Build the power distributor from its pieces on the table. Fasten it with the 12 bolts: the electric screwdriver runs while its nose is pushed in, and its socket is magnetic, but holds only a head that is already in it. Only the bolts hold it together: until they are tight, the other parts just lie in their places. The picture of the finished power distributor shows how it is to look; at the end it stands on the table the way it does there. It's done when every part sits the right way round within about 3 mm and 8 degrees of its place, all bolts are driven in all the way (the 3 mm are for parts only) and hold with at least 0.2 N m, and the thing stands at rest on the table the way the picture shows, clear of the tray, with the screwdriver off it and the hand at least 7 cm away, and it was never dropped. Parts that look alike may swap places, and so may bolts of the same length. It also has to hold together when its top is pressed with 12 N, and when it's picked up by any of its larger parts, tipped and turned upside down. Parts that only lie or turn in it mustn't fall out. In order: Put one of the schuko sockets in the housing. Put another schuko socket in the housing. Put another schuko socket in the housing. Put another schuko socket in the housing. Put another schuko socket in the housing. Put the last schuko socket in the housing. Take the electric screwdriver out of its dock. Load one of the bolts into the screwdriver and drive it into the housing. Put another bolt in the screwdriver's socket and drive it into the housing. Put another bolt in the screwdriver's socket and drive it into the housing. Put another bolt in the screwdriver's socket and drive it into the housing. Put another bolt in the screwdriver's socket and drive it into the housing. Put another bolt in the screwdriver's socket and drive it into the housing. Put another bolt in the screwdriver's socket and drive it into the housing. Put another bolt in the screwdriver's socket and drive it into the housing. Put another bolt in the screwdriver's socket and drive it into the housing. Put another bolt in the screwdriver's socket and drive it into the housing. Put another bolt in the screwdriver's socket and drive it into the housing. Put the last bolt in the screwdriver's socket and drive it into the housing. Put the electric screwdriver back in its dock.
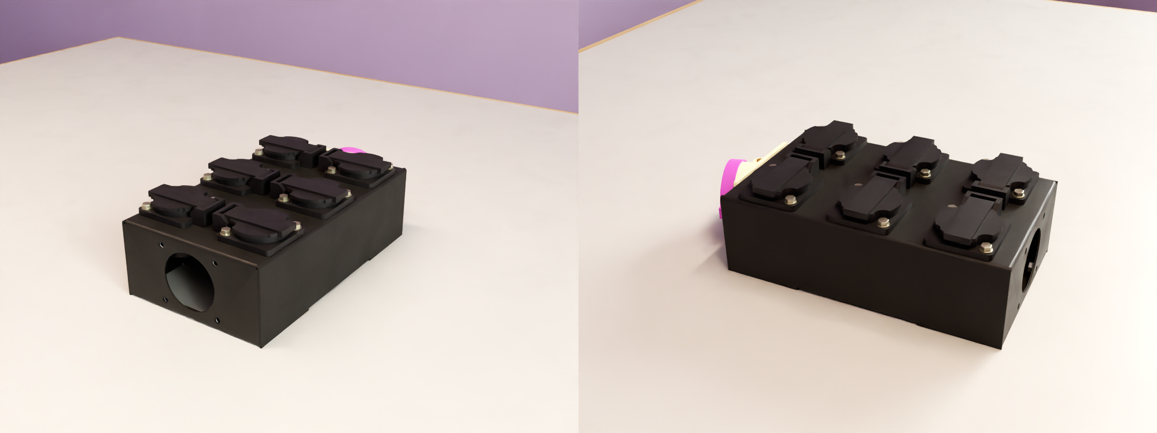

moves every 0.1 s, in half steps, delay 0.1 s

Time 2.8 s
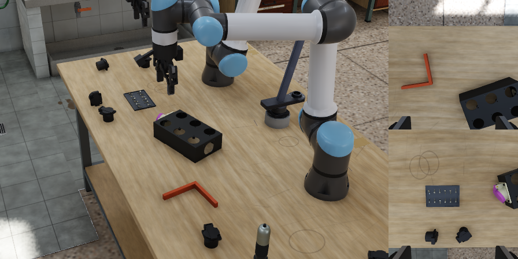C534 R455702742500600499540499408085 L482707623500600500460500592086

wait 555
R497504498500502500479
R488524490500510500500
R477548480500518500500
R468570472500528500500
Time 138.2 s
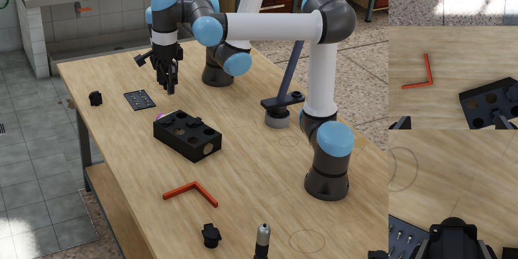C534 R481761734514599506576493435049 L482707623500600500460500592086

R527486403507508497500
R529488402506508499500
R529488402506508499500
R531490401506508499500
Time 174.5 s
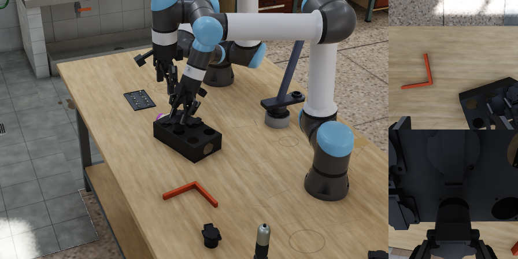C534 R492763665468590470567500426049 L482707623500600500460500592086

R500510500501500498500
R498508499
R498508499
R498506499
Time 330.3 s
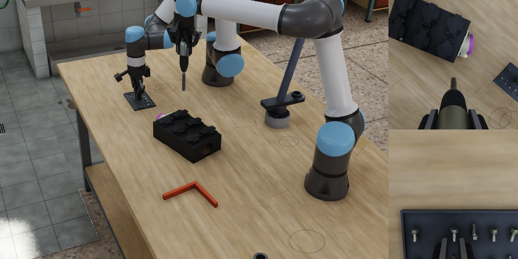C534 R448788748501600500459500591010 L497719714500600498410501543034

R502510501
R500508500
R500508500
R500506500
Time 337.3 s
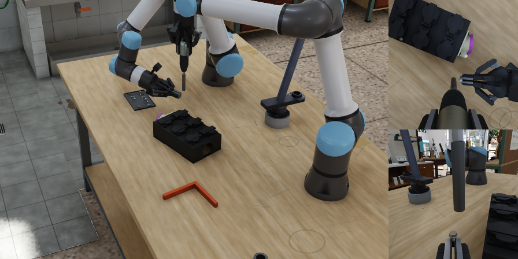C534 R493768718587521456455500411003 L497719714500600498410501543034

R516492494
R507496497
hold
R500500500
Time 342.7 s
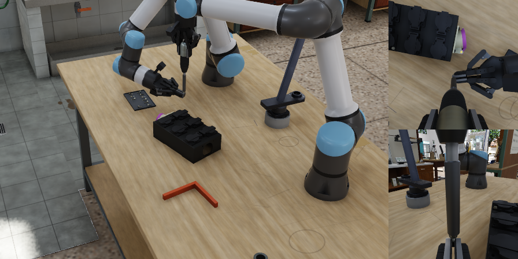C534 R495766717587521456455500411003 L497721716500600498421501561034

L500504500
L500504500
L500504500500496500500
L500504500500492500500
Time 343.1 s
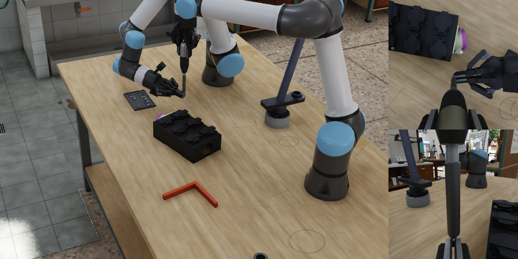C534 R495767717587521456455500411003 L497721716500600498420501560034

L500504500500498500500
L500504500500514500500
L500504500500518500500
hold
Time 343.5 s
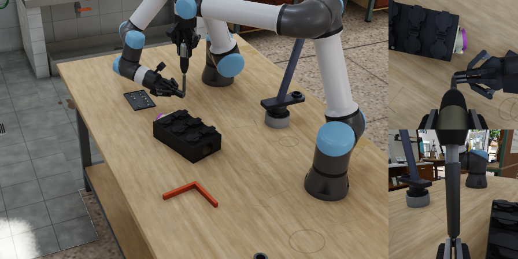C534 R495767717587521456455500411003 L497721716500600498423501563034

hold
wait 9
L503502499
L506502499
hold
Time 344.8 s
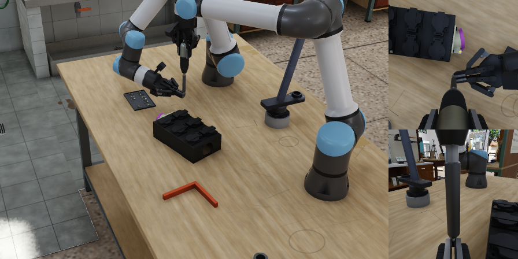C534 R495766717587521456455500411003 L497721716499600498424501565034

hold
L499498502
L499498502500502500500
L500498500500510500500
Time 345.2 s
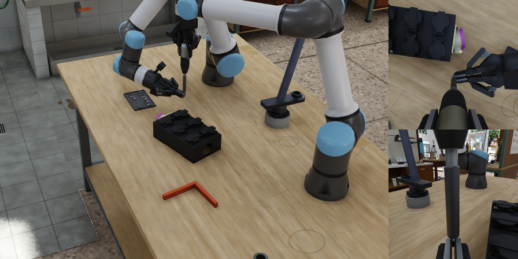C534 R495766717587521456455500411003 L498722716500600498424501565034

L500498500500510500500
L500498500500496500500
L500498500500484500500
L500498500500478500500
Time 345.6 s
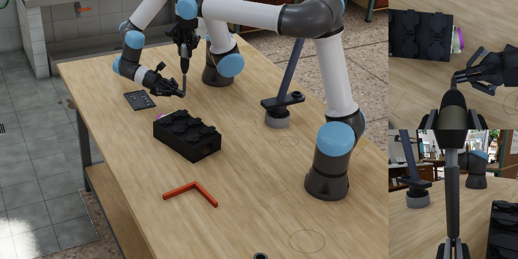C534 R495766717587521456455500411003 L498722716499600498424501565034

L498498499501478498500
L498498499501480498500
L500498500500484500500
L502500501500490500500
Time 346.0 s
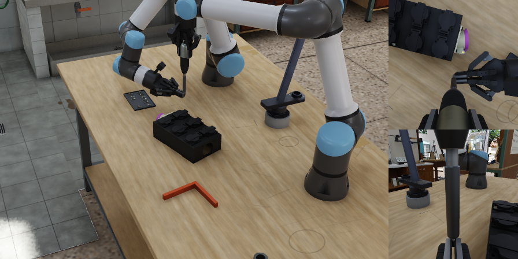C534 R495766717587521456455500411003 L497722716500600498415501553034

hold
hold
hold
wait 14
R500500500500500500514
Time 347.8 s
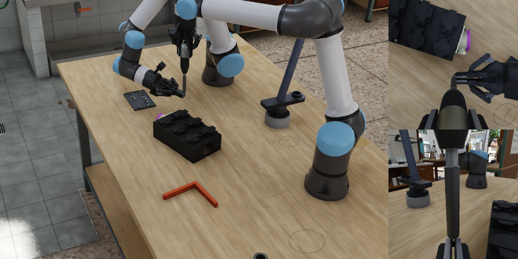C534 R495766717587521456455500411003 L497722716500600498414501550034

R500500500500500500504
hold
hold
hold
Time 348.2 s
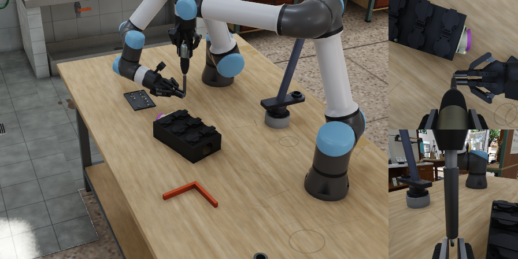C534 R495766717587521456455500411010 L498722716500600498414501550034

hold
hold
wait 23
R499502502
R490504505 L500490500
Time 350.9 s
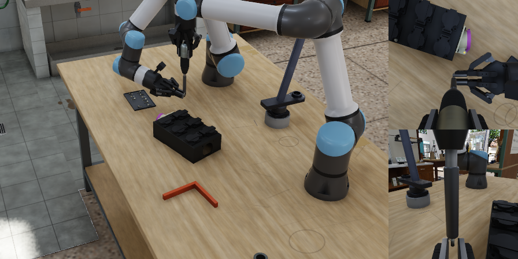C534 R495766717587521456455500411010 L497722716500600498414501550034

R476506511499500502500 L502484497
R461510520497496508500 L512484470500502500500
R451514528495492518500 L523490436500506500500
R455512528492488526500 L531494415500506500500
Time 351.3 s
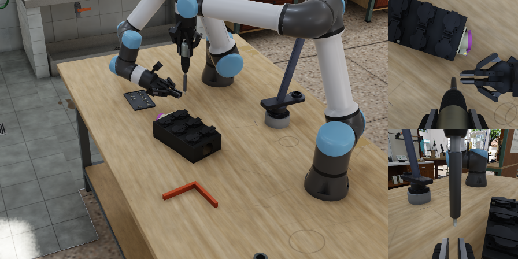C534 R488768720587524457457496410010 L499720711500600498414501552034

R465510525492486531500 L535502410498506499500
R466508526494484534500 L535506406497508501500
R466508526494482534500 L535508406498508499500
R466510523494484534500 L537506410500506500500
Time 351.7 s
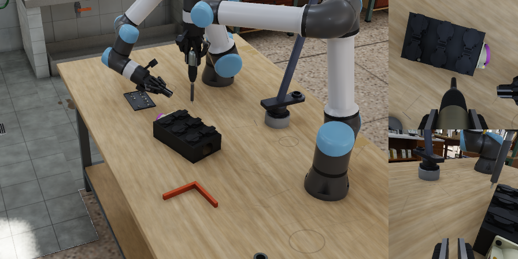C534 R480770726584542464469483407010 L507721691500600498417501556034

R465512525496484536500 L537504410500506500500
R465510525499484535500 L536502409497506501500
R464508522499484535500 L535504410498506499500
R462508521498482537500 L533510417498506499500
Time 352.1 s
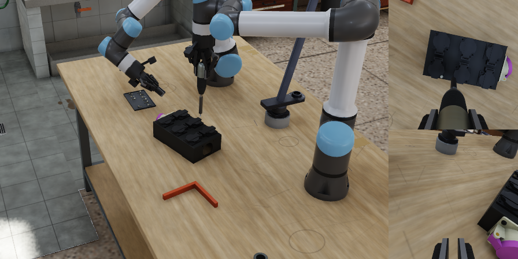C534 R472773731574561472486474405010 L515722671500600499420500560034

R462508521499482535500 L529514430498506499500
R463510524500484536500 L517516456
R462512525502486537500 L505514484
R462512525503484535500 L501508498
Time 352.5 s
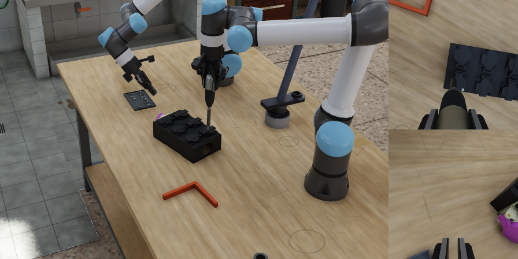C534 R464775736559578480505471404010 L520726659500600499422501563034

R461508527505484537500
R462508525505486537500
R459506523505486537500
R459508523505486537500
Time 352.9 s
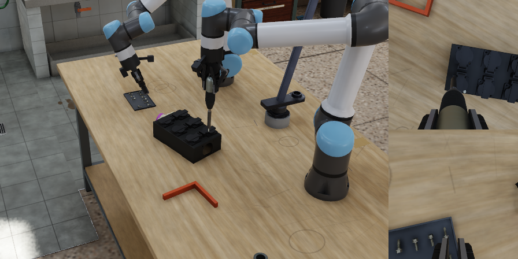C534 R455777742538592487523477405010 L520727659500600498422501563034

R459508523506488538500
R460514524509488537500
R463518524509488537500
R471528519506490530500
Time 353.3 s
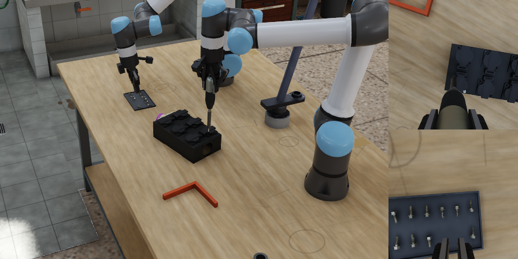C534 R446779747513599495536490407010 L520727659500600498422501563034

R478536515506494523500
R489536510505498515500
R498526503
R502516501
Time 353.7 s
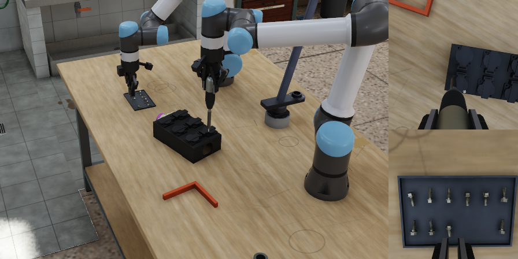C534 R442786750499600498540499408010 L520727659500600498422501563034

hold
hold
hold
hold
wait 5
